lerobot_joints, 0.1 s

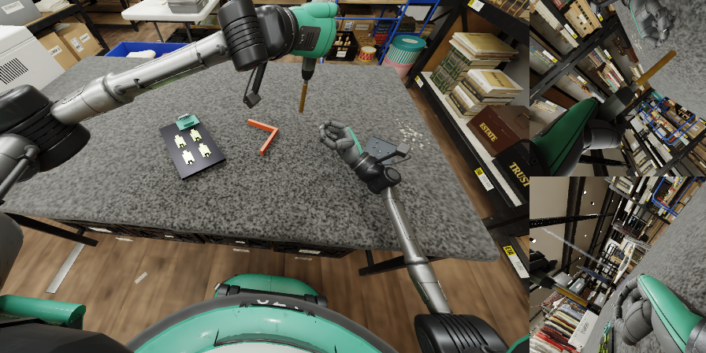R joints 12 17 -7 90 120 -40 -3, 546 -93 147, 9 98 18, 99 -10 4, 0, tips 18 41 106, 19 53 107, 7 45 63, -10 43 56, -22 41 51. L joints 83 35 -71 110 25 -42 -40, 613 -37 358, 100 -2 -7, 4 98 18, 0, tips 34 -64 103, 20 -39 67, 6 -38 67, -9 -33 63, -21 -31 61. Torso joints 230. Base. Camera 137 8 508, 55 7 -83, 10 -99 -2
{"right_j1.pos": 11.8, "right_j2.pos": 17.0, "right_j3.pos": -7.4, "right_j4.pos": 90.4, "right_j5.pos": 119.9, "right_j6.pos": -40.2, "right_j7.pos": -3.5, "right_grip.pos": 0, "right_thumb_x.pos": 18.0, "right_thumb_y.pos": 40.9, "right_thumb_z.pos": 105.9, "right_index_x.pos": 19.3, "right_index_y.pos": 53.3, "right_index_z.pos": 107.4, "right_middle_x.pos": 6.7, "right_middle_y.pos": 45.0, "right_middle_z.pos": 62.8, "right_ring_x.pos": -9.9, "right_ring_y.pos": 43.0, "right_ring_z.pos": 56.0, "right_little_x.pos": -22.1, "right_little_y.pos": 41.4, "right_little_z.pos": 51.2, "left_j1.pos": 83.4, "left_j2.pos": 34.6, "left_j3.pos": -71.0, "left_j4.pos": 110.3, "left_j5.pos": 24.6, "left_j6.pos": -41.5, "left_j7.pos": -39.8, "left_grip.pos": 0, "left_thumb_x.pos": 34.5, "left_thumb_y.pos": -63.9, "left_thumb_z.pos": 102.9, "left_index_x.pos": 20.2, "left_index_y.pos": -39.0, "left_index_z.pos": 66.5, "left_middle_x.pos": 5.6, "left_middle_y.pos": -37.7, "left_middle_z.pos": 66.8, "left_ring_x.pos": -9.3, "left_ring_y.pos": -33.0, "left_ring_z.pos": 63.4, "left_little_x.pos": -21.2, "left_little_y.pos": -31.0, "left_little_z.pos": 61.4, "t1.pos": 230.3, "forward.pos": 0.0, "left.pos": 0.0, "turn_left.pos": 0.0}

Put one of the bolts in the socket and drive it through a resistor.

{"right_j1.pos": 14.4, "right_j2.pos": 13.9, "right_j3.pos": -8.5, "right_j4.pos": 87.0, "right_j5.pos": 121.5, "right_j6.pos": -42.5, "right_j7.pos": -4.0, "right_grip.pos": 0, "right_thumb_x.pos": 18.7, "right_thumb_y.pos": 44.6, "right_thumb_z.pos": 104.4, "right_index_x.pos": 19.5, "right_index_y.pos": 50.2, "right_index_z.pos": 105.3, "right_middle_x.pos": 6.7, "right_middle_y.pos": 45.2, "right_middle_z.pos": 63.5, "right_ring_x.pos": -10.0, "right_ring_y.pos": 43.2, "right_ring_z.pos": 56.0, "right_little_x.pos": -21.8, "right_little_y.pos": 41.4, "right_little_z.pos": 51.3, "left_j1.pos": 82.8, "left_j2.pos": 31.4, "left_j3.pos": -71.6, "left_j4.pos": 107.9, "left_j5.pos": 24.1, "left_j6.pos": -40.1, "left_j7.pos": -39.9, "left_grip.pos": 0, "left_thumb_x.pos": 34.0, "left_thumb_y.pos": -65.3, "left_thumb_z.pos": 102.0, "left_index_x.pos": 21.0, "left_index_y.pos": -47.0, "left_index_z.pos": 57.5, "left_middle_x.pos": 5.2, "left_middle_y.pos": -44.4, "left_middle_z.pos": 58.3, "left_ring_x.pos": -10.1, "left_ring_y.pos": -40.0, "left_ring_z.pos": 52.5, "left_little_x.pos": -22.1, "left_little_y.pos": -39.0, "left_little_z.pos": 48.5, "t1.pos": 230.4, "forward.pos": 0.0, "left.pos": 0.1, "turn_left.pos": 0.0}
